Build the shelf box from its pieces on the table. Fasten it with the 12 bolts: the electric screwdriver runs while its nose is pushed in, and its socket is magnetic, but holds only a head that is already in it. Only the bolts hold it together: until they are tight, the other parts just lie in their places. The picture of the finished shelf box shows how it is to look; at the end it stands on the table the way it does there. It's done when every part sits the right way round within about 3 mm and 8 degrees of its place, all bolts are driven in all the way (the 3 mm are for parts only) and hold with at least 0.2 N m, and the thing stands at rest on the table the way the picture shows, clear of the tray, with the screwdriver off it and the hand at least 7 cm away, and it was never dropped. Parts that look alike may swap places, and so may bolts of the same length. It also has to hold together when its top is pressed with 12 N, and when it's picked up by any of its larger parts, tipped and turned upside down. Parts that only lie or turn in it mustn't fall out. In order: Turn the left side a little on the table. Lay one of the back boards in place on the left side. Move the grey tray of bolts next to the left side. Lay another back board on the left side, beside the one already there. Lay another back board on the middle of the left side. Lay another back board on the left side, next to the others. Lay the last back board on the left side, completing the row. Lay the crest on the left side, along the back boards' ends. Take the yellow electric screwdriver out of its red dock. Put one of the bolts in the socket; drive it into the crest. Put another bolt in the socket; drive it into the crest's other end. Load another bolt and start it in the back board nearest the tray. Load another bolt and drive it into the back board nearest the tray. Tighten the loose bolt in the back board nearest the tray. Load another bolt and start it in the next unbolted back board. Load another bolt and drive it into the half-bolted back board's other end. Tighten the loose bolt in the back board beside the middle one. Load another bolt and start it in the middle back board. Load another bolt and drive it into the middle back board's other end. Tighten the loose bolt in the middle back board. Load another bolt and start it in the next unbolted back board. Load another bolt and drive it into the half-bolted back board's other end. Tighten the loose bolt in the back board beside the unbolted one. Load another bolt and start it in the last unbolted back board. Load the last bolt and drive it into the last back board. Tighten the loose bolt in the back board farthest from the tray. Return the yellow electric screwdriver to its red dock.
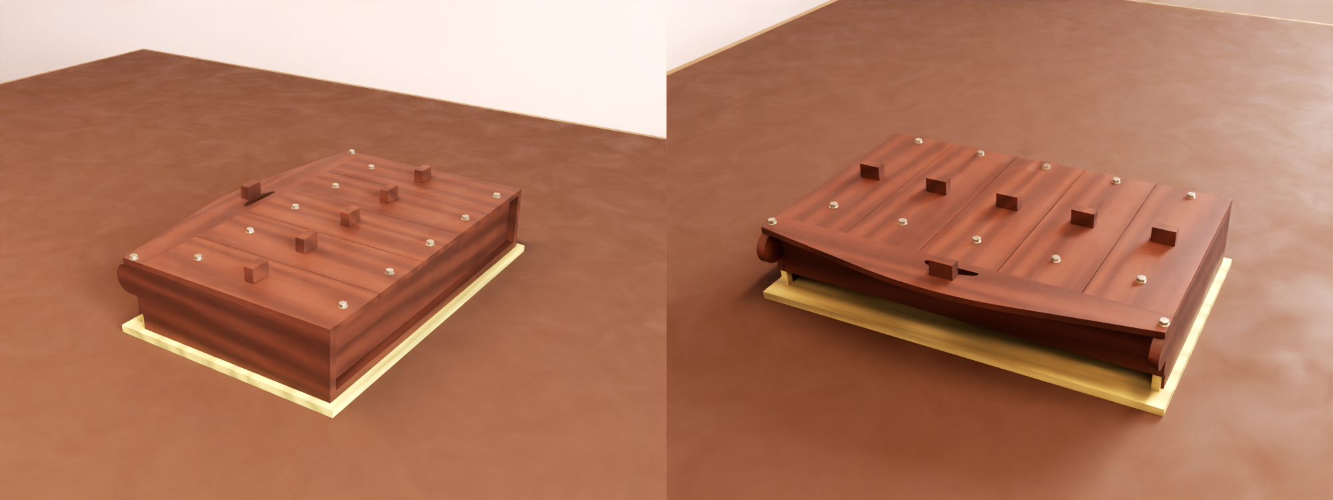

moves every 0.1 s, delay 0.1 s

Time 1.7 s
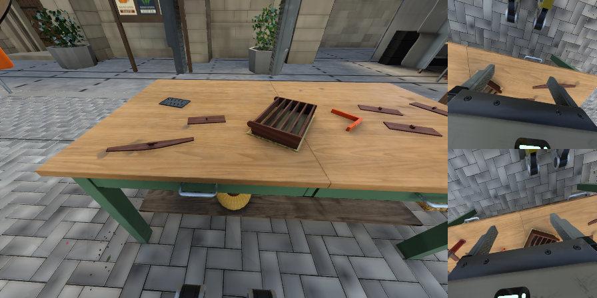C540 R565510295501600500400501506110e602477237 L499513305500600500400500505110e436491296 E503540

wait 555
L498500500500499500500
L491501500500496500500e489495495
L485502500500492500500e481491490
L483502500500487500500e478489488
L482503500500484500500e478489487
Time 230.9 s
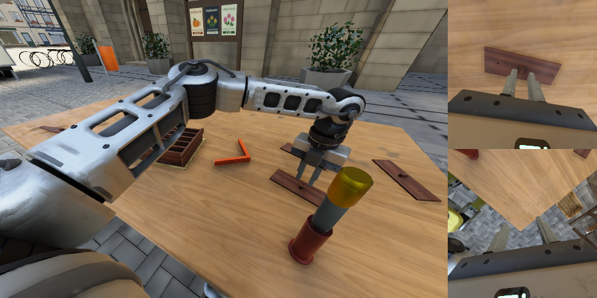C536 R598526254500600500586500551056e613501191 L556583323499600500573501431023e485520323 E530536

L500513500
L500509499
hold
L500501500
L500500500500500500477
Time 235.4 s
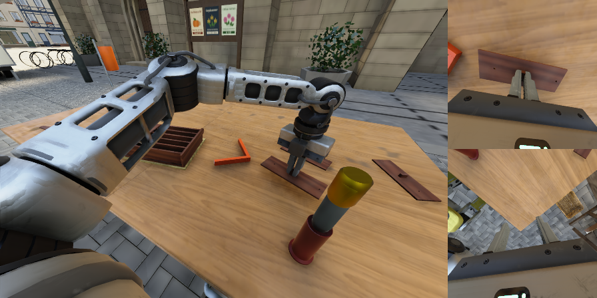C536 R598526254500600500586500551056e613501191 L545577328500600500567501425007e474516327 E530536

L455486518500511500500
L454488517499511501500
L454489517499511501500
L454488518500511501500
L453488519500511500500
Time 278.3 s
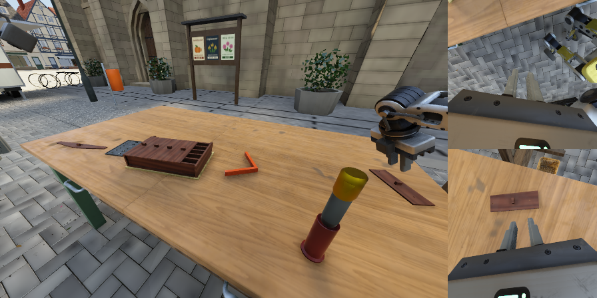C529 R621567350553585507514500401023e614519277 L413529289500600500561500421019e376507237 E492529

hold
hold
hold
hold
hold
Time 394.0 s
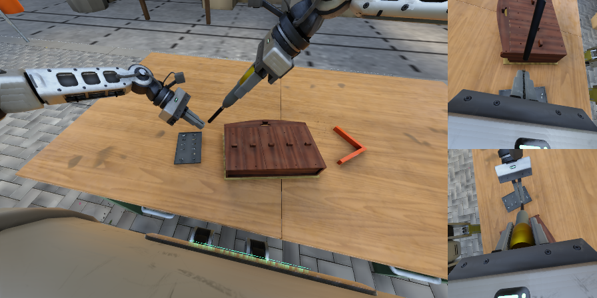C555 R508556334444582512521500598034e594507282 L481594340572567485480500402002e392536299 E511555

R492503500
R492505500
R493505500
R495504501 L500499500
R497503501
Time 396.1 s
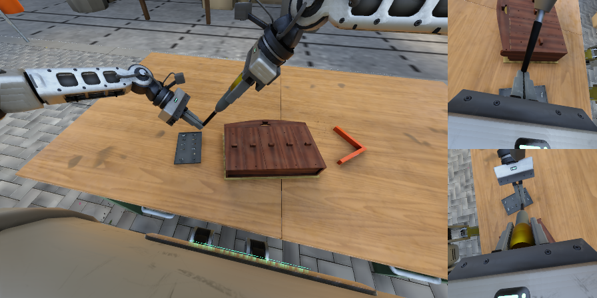C555 R502561335444582512520500598034e590509285 L480594340572568485480500402001e392536299 E511555

R500499499
R502497499
R502498499
hold
hold
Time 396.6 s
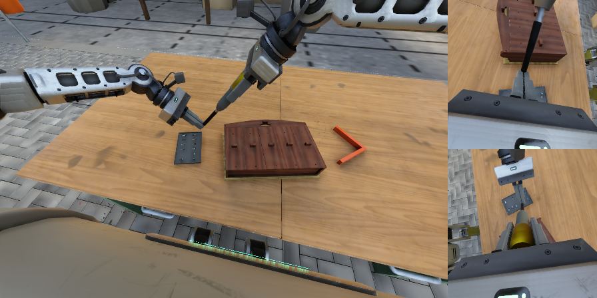C555 R503560335444582512520500598034e591509285 L480594340572568485480500402001e392536299 E511555

hold
hold
hold
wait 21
R500499500 L500500500500500500514
L500500500500500500513
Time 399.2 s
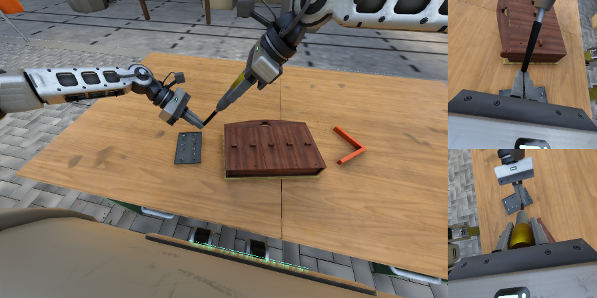C555 R503560335444582512521500598034e591509285 L480594340572568485480500402001e392536299 E511555

hold
R500499500
R502497499 L498499500
R507490498500500500500 L492495500499500501500
R515483498500500499500 L488495501499499504500
R526479501499500495500 L489504499500497513500
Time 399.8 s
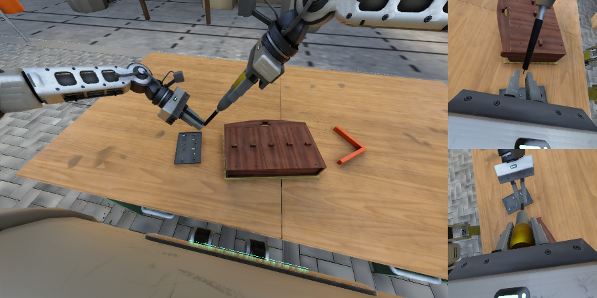C555 R504558334444582511520500598034e592508284 L479593340572568485480499402014e392535298 E511555

R536479505498500491500 L490515497501495522495e506483507
R544483509498500489500 L491521497501494526500
R548488510498500489500 L490523497502494527500
R549493511498500489500 L489525497502493527500
R549494511498500489500 L489522498503492526500e523486518
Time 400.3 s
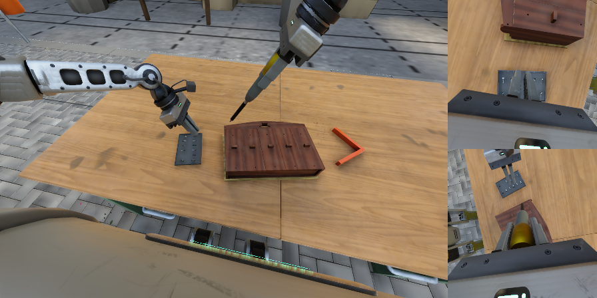C555 R524551337458590508520500598034e596504279 L473603339542590491490495401008e396530303 E511555

R549496511498500488500e499496495 L489520498503493524500
R549497512498500488500 L490517499503494521500e525492516
R549500512498500488500e496501498 L492514499502496516500
R549500512498501489500 L496508500502497509500e514496507
R549506510498501489500e496505501 L497506498501499504500
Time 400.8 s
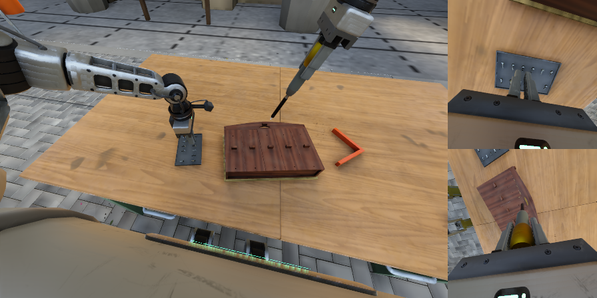C555 R551549343479598504520500598034e597501277 L468613339503600499503499400008e408526311 E511555

R547507511498500489500
R542513510498500489500
R534519509498500491500
R521518507499500494500
R509514504500500497500
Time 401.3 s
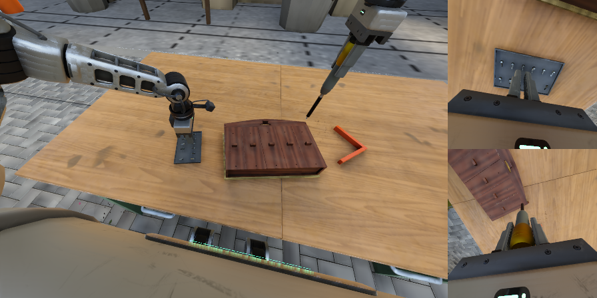C555 R575553348498600500521501598034e595502279 L467611338500600500504500400008e409523312 E511555

L500500500
R500501500
hold
hold
hold
hold
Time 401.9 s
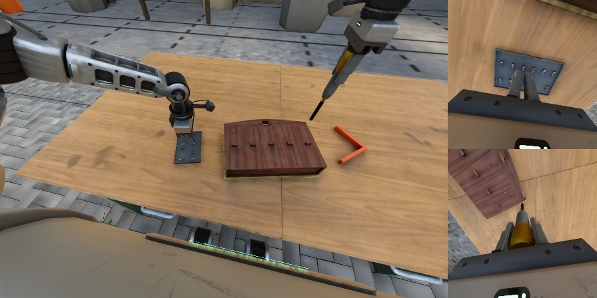C555 R577557349500600500521500598034e595504280 L467611338500600500504500400008e410523312 E511555

hold
hold
hold
hold
hold
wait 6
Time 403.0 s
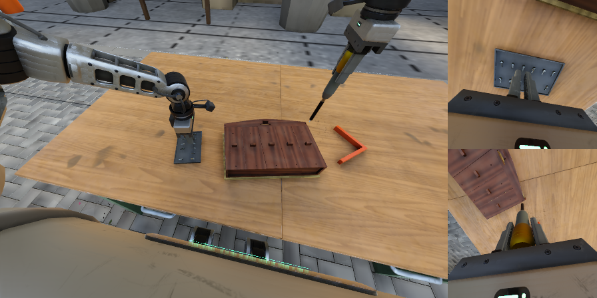C555 R577557349500600500521500598034e595504280 L467611338500600500504500400008e410523312 E511555

hold
hold
hold
hold
hold
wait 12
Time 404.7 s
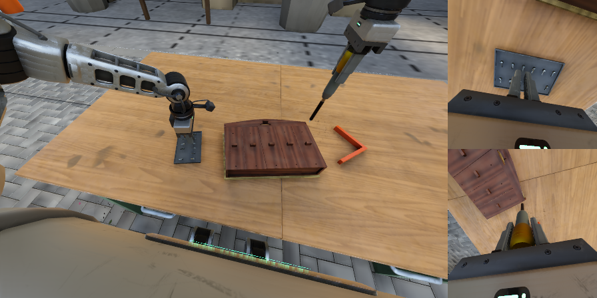C555 R577557349500600500521500598034e595504280 L467611338500600500504500400008e410523312 E511555

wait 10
R499499500
R496501502 L499504500
R493504503 L499510500
R494505503 L499512500
R498505501 L499509500
R501504500 L500505499
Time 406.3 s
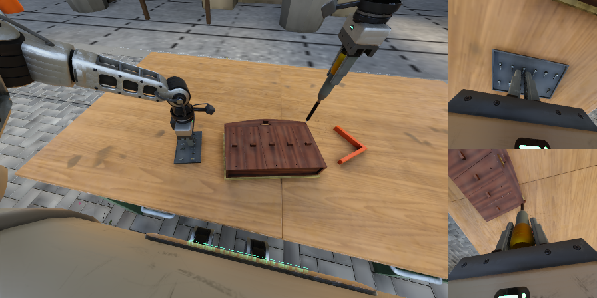C555 R575559350500600500521500598034e594504281 L467615338500600500504500400008e410524312 E511555

R501504499 L501502499500500500503
R501503500 L500500500500500500503
R500503500
R500502500 L501500500500500500496
L503500500
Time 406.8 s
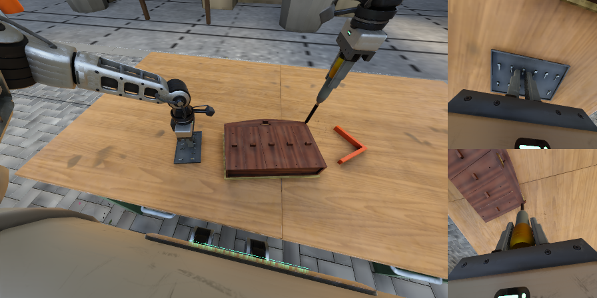C555 R575561350500600500521500598034e594505281 L467616338500600500504500400011e410525312 E511555

L503500500
L502501500
hold
hold
L500500501500500500495
hold
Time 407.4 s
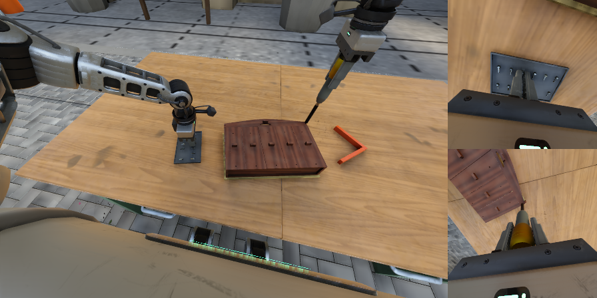C555 R575561350500600499521501598034e594506281 L468616338500600500504500400004e411525313 E511555

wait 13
R500500500
R500503500
R500504500
L500501500
R500504501
hold
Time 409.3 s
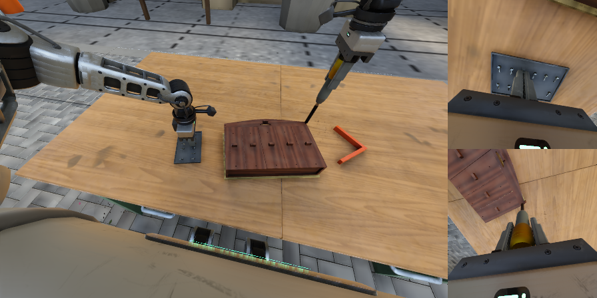C555 R575562350500600500521500598034e594506282 L468616339500600500504500400002e411525313 E511555

hold
R500504500
R500505500 L500498500
R500506500 L501490500500500498500
L503483500499501493500
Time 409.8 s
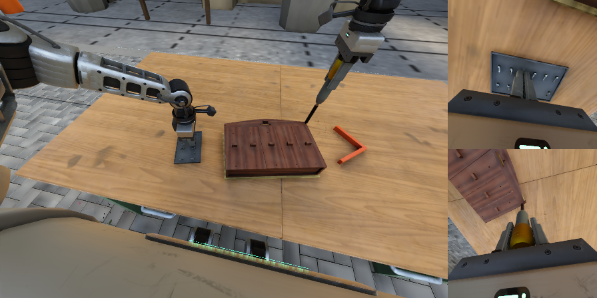C555 R575562350500600499521500598034e594506282 L468616338500600500504500400002e411525313 E511555

L508481500497504486500
R500506501 L513481500496506479500
L516480501496507475500
R500506500 L516479502497507474500
R500506500 L515478503498507473500
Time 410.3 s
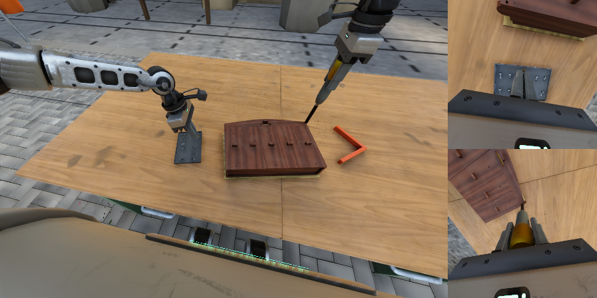C555 R575562350500600499521501598034e594506282 L474605339533594493493495400002e401526307 E511555

R501507500 L513479503499507473500
L511481504499506476500
L508484504500505480500
L506489503500503485500
R500507501 L504494501500502491500
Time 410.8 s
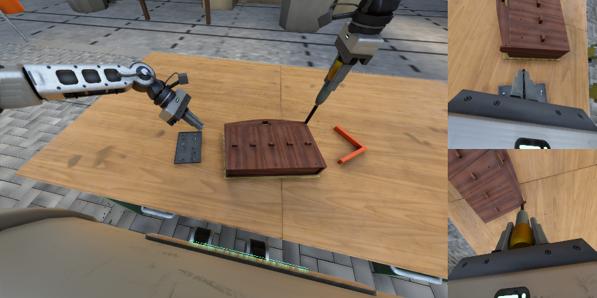C555 R575563350500600500521500598034e595506282 L480595340569571486481499402002e393534300 E511555

hold
L501500501
R500507500
hold
hold
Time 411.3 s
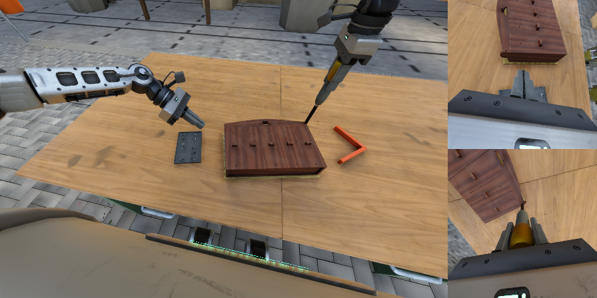C555 R575563350500600500521500598034e594506282 L481594340572568485480500402002e393536299 E511555

R500507501
hold
R500507500
hold
hold
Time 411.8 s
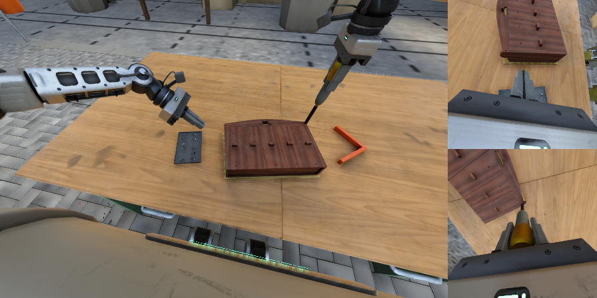C555 R575563350500600500521500598034e595507282 L481594340572568485480500402002e393536299 E511555

hold
R500507501
hold
hold
hold
